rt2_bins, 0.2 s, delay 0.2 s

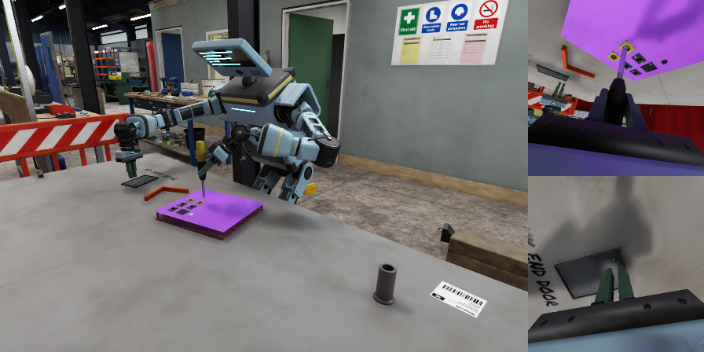R 638 -246 53, -1 4 -100, 96 30 1, 9. L 556 206 158, 52 -49 -69, 68 73 0, 30. Base. Camera 1184 1174 523, -66 -68 -32, -71 70 0

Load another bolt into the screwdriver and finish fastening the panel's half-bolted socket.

0 128 127 125 128 128 128 232 128 128 128 128 128 128 254 128 128 128
